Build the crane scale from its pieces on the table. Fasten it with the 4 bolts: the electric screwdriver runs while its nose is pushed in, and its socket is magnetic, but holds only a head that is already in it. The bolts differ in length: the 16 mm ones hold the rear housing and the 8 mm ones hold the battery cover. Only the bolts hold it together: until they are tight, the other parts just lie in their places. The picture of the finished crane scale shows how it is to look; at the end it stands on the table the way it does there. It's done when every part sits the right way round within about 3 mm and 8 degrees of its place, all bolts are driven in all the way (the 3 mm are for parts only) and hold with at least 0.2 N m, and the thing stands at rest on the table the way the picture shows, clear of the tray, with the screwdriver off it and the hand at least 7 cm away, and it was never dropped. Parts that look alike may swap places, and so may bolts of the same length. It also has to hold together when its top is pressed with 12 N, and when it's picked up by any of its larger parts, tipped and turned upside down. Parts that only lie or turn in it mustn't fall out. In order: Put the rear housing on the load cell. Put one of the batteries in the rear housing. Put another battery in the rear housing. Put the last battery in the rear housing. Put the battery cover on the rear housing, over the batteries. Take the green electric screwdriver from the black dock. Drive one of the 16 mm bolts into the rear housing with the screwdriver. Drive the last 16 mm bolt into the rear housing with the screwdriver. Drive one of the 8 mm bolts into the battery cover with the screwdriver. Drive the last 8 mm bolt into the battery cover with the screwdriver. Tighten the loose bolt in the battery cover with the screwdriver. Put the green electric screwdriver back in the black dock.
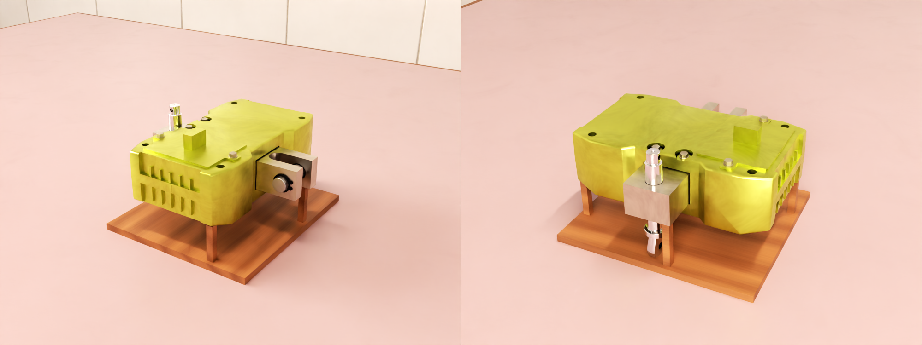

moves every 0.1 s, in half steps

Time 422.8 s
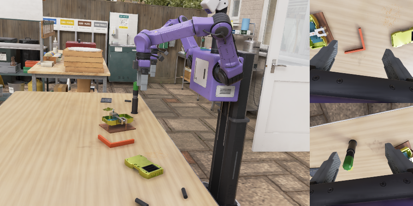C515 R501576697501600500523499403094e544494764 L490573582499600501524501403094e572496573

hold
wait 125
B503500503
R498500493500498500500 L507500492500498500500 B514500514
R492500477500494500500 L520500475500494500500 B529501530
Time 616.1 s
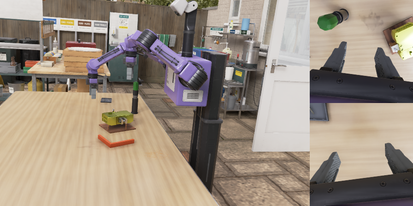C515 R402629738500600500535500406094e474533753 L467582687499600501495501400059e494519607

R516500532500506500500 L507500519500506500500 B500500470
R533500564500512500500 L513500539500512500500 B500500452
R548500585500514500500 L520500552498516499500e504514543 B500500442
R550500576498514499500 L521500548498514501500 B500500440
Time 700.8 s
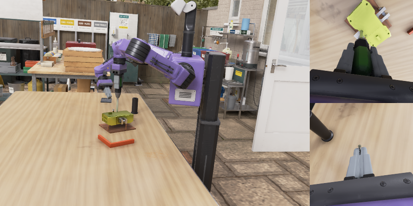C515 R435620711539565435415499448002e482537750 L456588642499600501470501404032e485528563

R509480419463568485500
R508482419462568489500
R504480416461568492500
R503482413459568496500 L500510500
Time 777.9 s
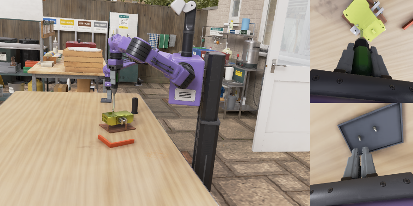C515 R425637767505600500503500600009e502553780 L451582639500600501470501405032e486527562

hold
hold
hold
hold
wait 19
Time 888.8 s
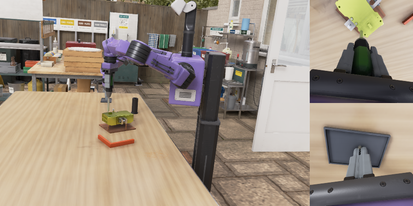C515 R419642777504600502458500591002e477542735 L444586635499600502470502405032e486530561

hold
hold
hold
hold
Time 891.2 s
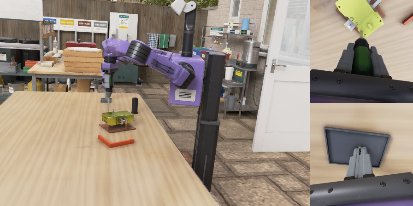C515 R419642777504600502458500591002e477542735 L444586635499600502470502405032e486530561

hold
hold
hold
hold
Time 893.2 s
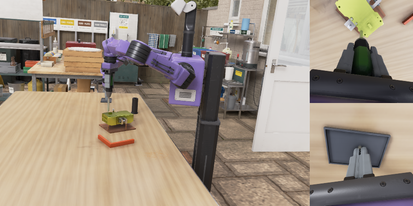C515 R419642777504600502458500591002e477542735 L444586635499600502470502405032e486530561

hold
hold
hold
hold
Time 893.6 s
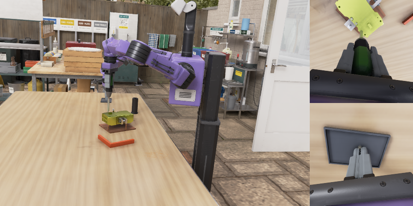C515 R419642777504600502458500591002e477542735 L444586635499600502470502405032e486530561

hold
hold
hold
hold
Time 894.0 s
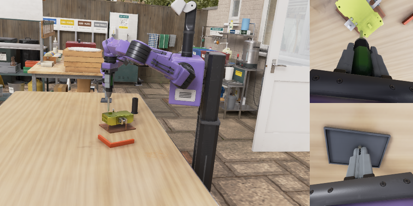C515 R419642777504600502458500591002e477542735 L444586635499600502470502405032e486530561

hold
hold
hold
hold
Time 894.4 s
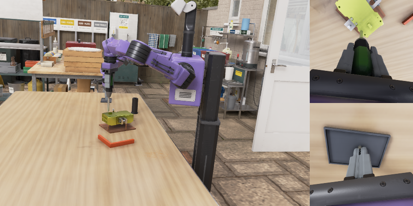C515 R419642777504600502458500591002e477542735 L444586635499600502470502405032e486530561

hold
R498500499500500500504
R496486499499500502500
R495464496499498504500
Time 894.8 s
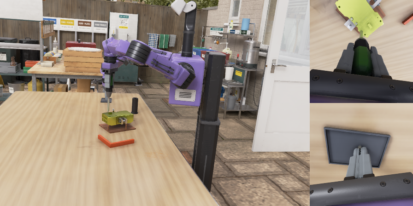C515 R419642777503600502458500591002e477542735 L444586635499600502470502405032e486530561

R480446477495494509500
R458438452491490516500
R434444426487484523500
R422456412486482527500
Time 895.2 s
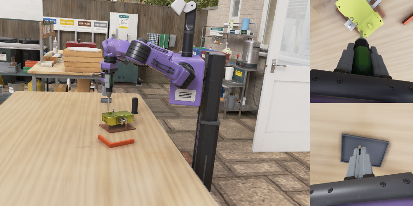C515 R413631770494600497453500588002e479534733 L444586635499600502470502405032e486530561

R413470405483480530500
R413478401480480532500
R418480396476478532500
R429480387475478534500
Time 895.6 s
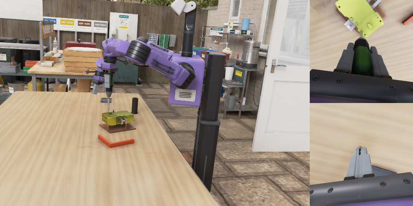C515 R398626752477596484442500581002e479533732 L444586635499600502470502405032e486530561

R453480379473478536500
R477480374471476535500e516468509
R509480378469476533500
R537480382467474532500
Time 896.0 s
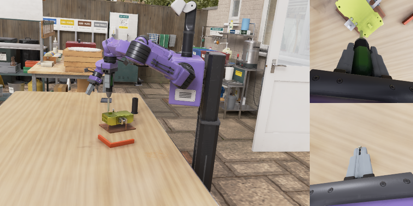C515 R392622730461585464431499572002e482528734 L444586635499600502470502405032e486530561

R564480392466476530500
R580482401464474529500
R590482408463474526500
R594482409463474525500
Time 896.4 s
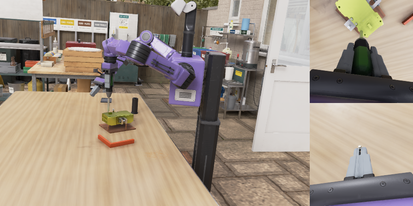C515 R405618711454567442421499561002e490522750 L444586635499600502470502405032e486530561

R596482410464476523500e541528602
R596482408465478521500
R593484407467478519500
R587488405468480517500
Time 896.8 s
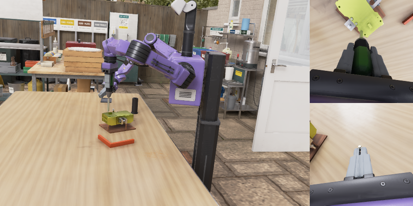C515 R422615695456547424413499550002e497528767 L444586635499600502470502405032e486530561

R570492406471482514500
R552498411476484510500
R528504427483488507500
R509508442488492505500
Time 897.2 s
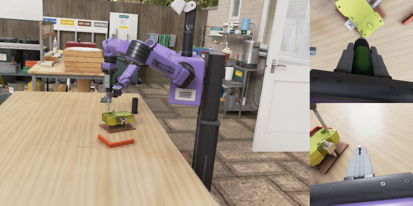C515 R433613679461531413409500541002e495538771 L444586635499600502470502405032e486530561

R498508464
hold
hold
hold
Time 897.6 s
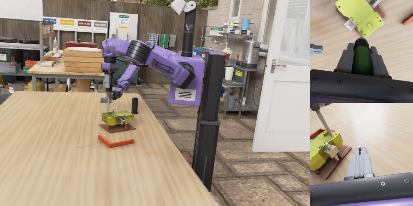C515 R433614674462528412408500540002e493541770 L444586635499600502470502405032e486530561

hold
hold
hold
hold
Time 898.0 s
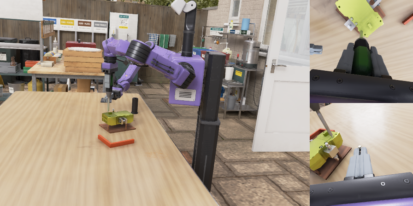C515 R433614674462528412408500540002e493541770 L444586635499600502470502405032e486530561

hold
hold
hold
hold
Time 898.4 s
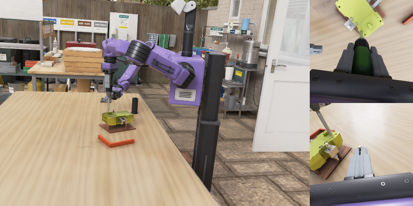C515 R433614674462528412408500540002e493541770 L444586635499600502470502405032e486530561

hold
hold
hold
hold
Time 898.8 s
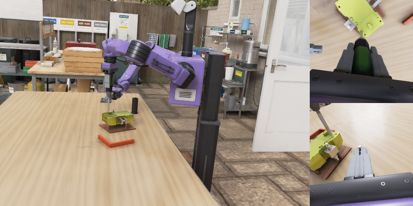C515 R433614674462528412408500540002e493541770 L444586635499600502470502405032e486530561

hold
hold
hold
hold
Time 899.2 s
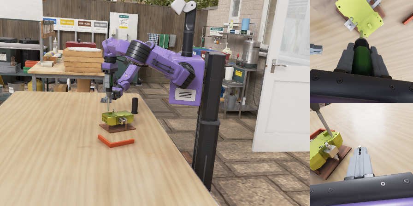C515 R433614674462528412408500540002e493541770 L444586635499600502470502405032e486530561

hold
hold
hold
hold
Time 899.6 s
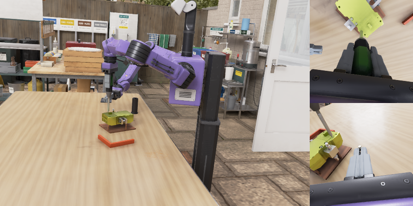C515 R433614674462528412408500540002e493541770 L444586635499600502470502405032e486530561

hold
hold
hold
hold
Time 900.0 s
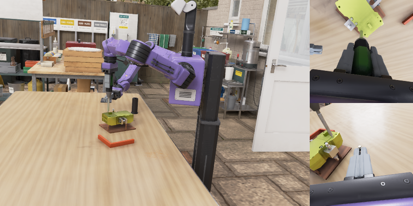C515 R433614674462528412408500540002e493541770 L444586635499600502470502405032e486530561

hold
hold
hold
hold
